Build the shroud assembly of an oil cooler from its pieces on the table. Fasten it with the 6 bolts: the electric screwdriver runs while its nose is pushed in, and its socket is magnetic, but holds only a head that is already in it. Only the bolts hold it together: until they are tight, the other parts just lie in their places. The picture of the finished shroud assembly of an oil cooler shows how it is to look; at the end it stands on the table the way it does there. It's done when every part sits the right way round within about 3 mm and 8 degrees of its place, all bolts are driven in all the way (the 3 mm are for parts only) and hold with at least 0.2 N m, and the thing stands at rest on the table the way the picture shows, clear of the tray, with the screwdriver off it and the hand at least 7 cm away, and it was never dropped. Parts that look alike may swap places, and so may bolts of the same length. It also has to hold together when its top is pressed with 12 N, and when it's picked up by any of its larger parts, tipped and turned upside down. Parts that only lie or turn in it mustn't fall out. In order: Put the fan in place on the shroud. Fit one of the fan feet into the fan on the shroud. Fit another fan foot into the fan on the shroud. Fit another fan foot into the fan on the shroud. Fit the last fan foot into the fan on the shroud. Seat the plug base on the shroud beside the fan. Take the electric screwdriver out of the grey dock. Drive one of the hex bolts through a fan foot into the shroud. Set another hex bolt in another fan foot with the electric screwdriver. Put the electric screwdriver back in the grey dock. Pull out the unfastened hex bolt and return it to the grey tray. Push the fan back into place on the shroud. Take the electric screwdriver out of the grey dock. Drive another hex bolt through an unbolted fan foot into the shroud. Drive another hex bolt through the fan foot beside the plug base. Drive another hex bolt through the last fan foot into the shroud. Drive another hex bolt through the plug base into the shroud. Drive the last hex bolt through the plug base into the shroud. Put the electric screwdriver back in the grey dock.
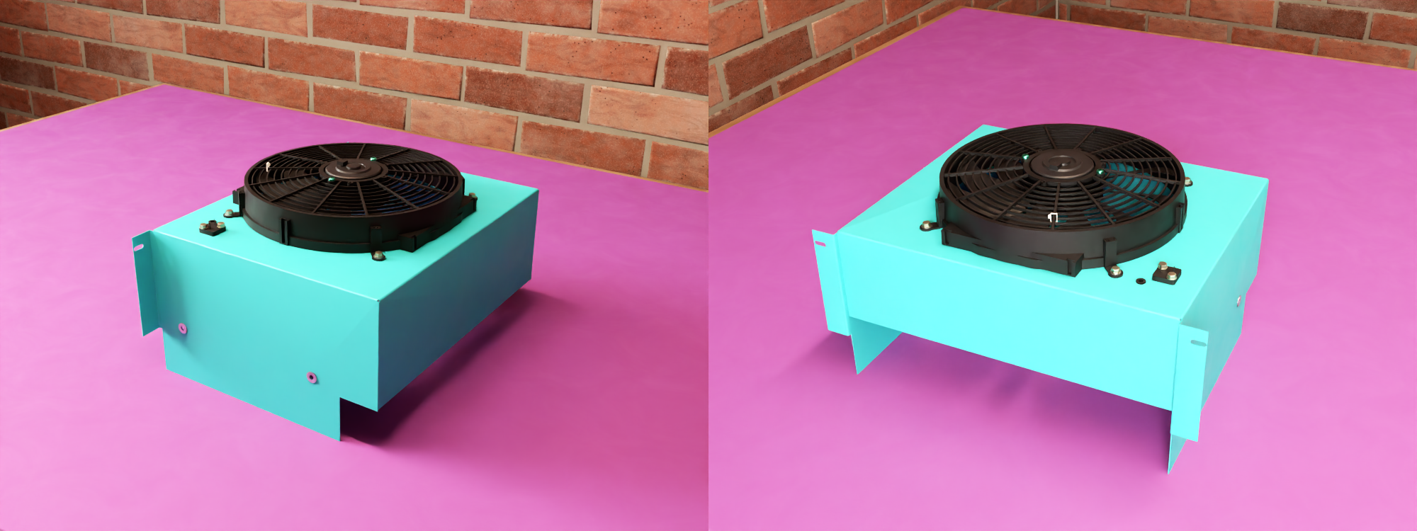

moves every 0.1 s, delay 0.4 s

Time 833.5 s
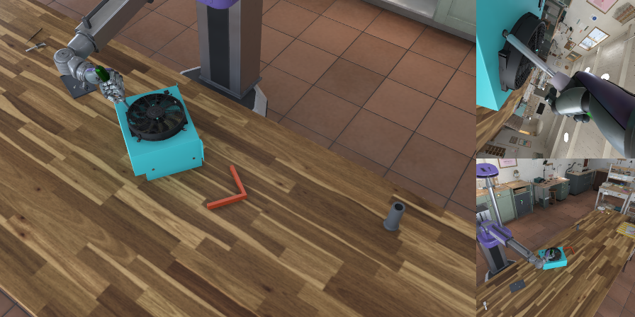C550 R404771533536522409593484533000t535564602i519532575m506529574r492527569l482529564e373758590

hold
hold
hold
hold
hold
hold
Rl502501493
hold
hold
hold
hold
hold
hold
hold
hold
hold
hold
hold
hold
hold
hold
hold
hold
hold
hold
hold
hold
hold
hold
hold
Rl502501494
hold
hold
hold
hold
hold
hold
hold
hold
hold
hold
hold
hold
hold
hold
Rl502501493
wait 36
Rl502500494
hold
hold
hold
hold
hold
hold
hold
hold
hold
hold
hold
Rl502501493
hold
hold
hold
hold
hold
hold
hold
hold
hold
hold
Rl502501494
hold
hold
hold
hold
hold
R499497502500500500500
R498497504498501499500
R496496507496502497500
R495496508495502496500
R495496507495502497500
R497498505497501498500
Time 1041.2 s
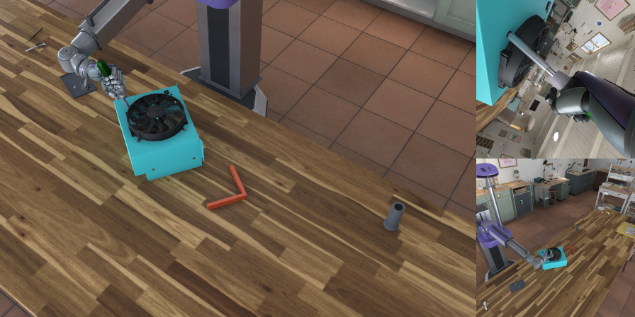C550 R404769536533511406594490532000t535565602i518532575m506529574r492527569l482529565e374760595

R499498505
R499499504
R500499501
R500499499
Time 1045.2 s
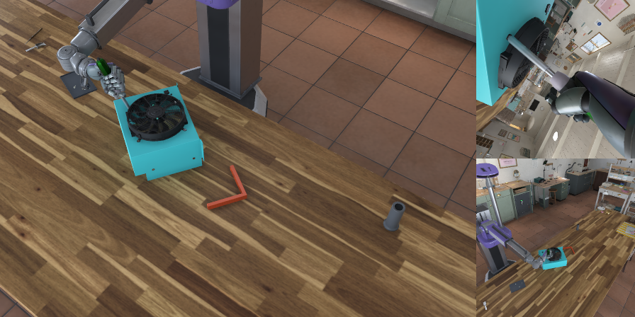C550 R403769538533510406594491532000t535565602i519532575m506529574r492527569l482529564e374760597

R500498501
R500498503
R499498505t499502498l502500493
R499498505
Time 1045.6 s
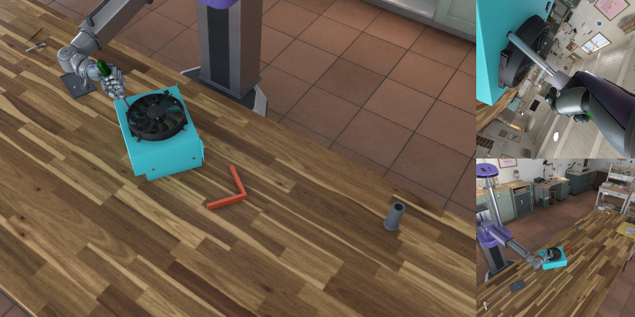C550 R404769537533511406594490532000t536565602i519532575m506529574r492527569l482529564e374760596

R498498505
hold
R500498502
R501498500
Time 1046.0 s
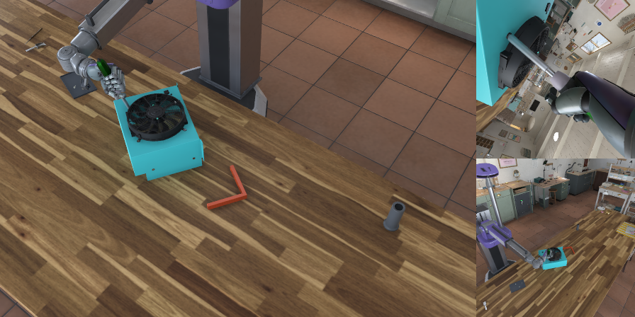C550 R403769538533511406594491532000t535565601i519532575m506529574r492527569l482529564e374759597

R501498499
hold
Rt499502500
R500498501
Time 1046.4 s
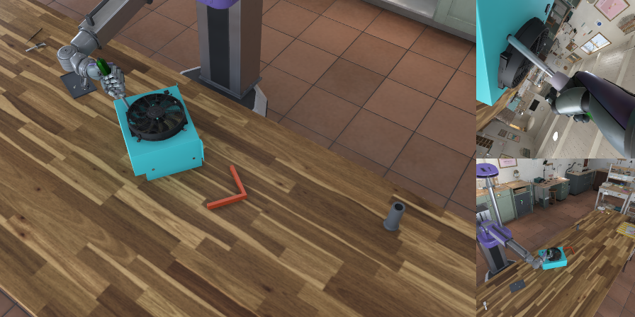C550 R403769538533510406594491532000t535565601i519532575m506529574r492527569l482529564e374760597

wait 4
R500498500t498502498
R501498499
R501498499
R501498499
hold
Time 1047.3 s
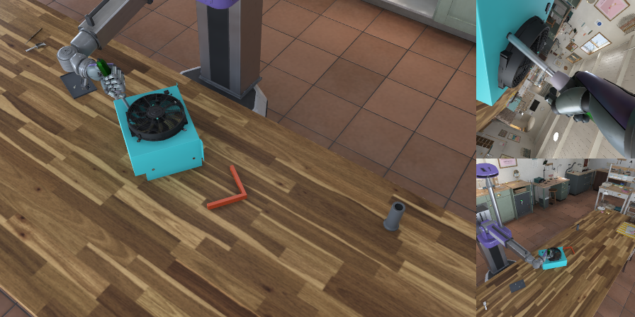C550 R404769537533511406594491532000t536565602i519532575m506529574r492527569l482529564e374760596

R500498502
R499498504
R498498505
R498498505
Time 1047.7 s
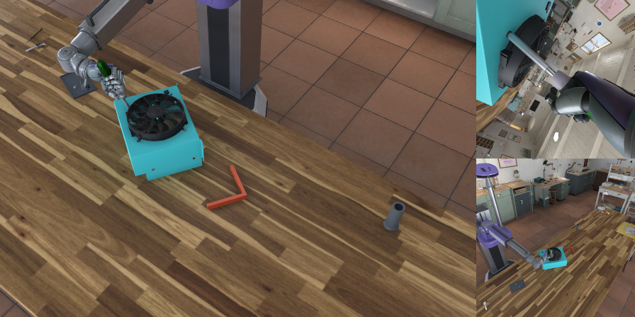C550 R404769536533511406594490533000t535566601i519532575m506529574r492527569l482529564e374759595

R499498505t499501500
R500498503
R500499500
R501499498
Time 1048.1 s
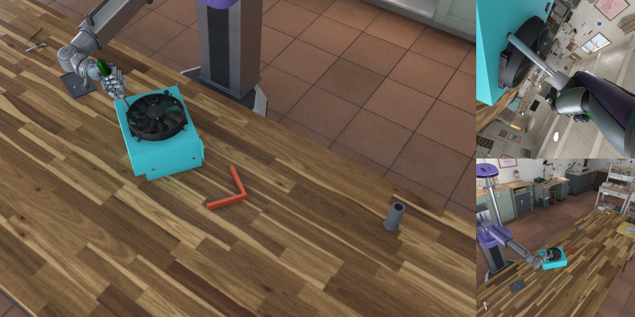C550 R403769537533511406594491532000t535565601i519532575m506529574r492527569l482529564e373760597

R502499498t499502499
R502498498
R501498498
R500498500
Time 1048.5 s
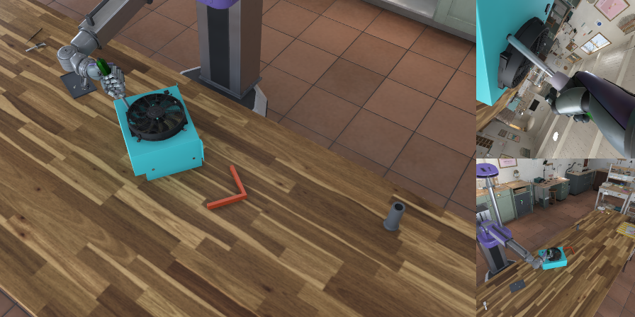C550 R403769537533510406594490532000t535565602i519532575m506529574r492527569l482529564e373760596

R499498503
R499498504
R499498505t499502499
R499498505
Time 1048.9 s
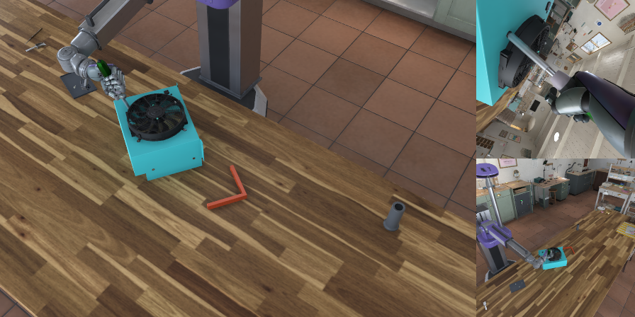C550 R404769536534511406594490533000t535565602i519532575m506529574r492527569l482529564e374759595

R499498505
R499499503
R500499500
hold
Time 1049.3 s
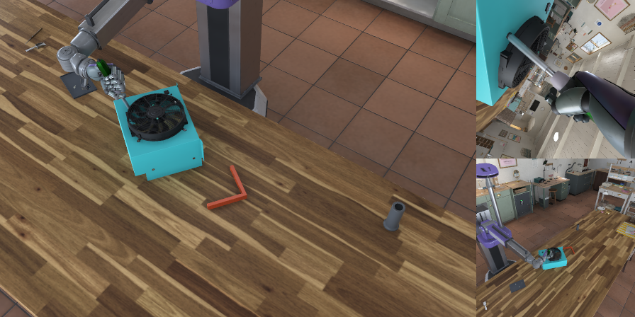C550 R403769538533511406594490532000t535565602i519532575m506529574r492527569l482529564e374759597

R501498500
R501498500
hold
hold
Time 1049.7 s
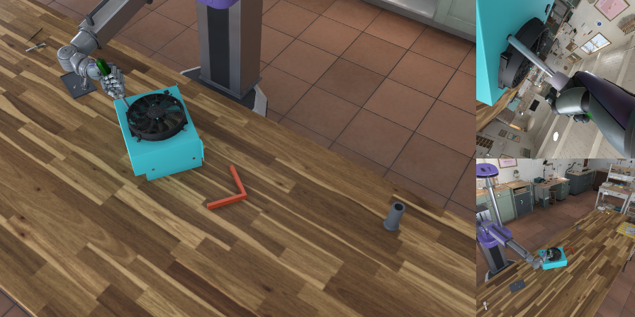C550 R403769538533510406594490533000t535565602i519532575m506529574r492527569l482529564e373760596

hold
hold
hold
Rl502501493
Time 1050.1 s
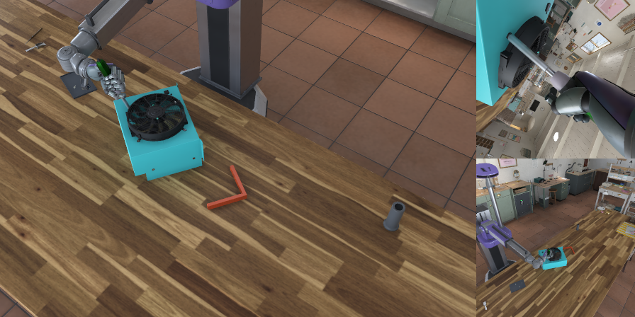C550 R404769537533511406594490532000t535565602i519532575m506529574r492527569l482529564e374759596

hold
hold
Rt499503499
hold
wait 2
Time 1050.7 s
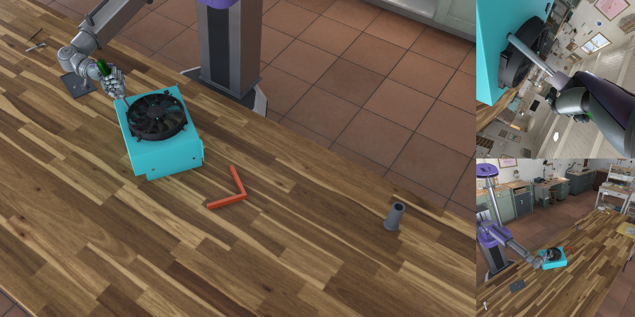C550 R404769537533511406594491533000t535565602i519532575m506529574r492527569l482529564e374759596

hold
hold
hold
hold
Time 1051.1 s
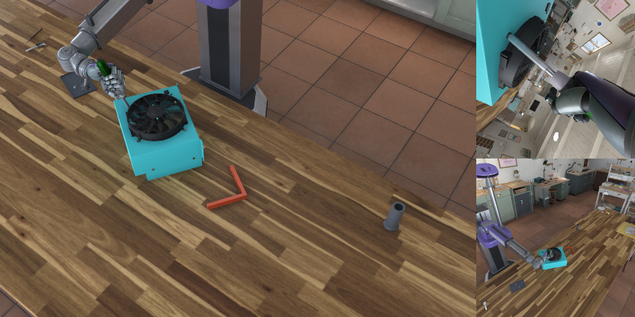C550 R404769537533511406594491533000t535565602i519532575m506529574r492527569l482529564e374759596

Rt499502498
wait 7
Rt498502499
hold
hold
Rt499502499
hold
hold
hold
hold
hold
hold
Rl502500493
Rt499501500
hold
hold
hold
hold
Rt499502499
hold
hold
hold
hold
hold
hold
Rt499502498
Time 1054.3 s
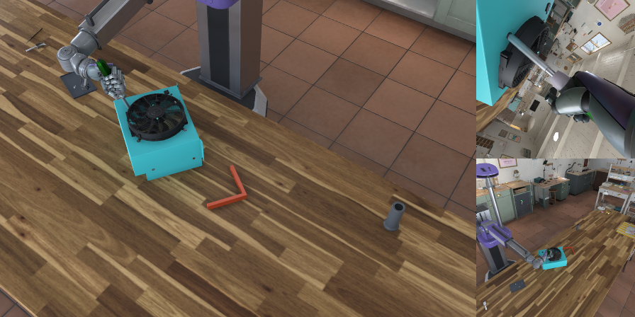C550 R404769537533511406594491533000t535565602i519532575m506529574r492527569l482529564e374759596

hold
hold
hold
hold
hold
Rt499502500
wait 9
Rt498502498
hold
hold
hold
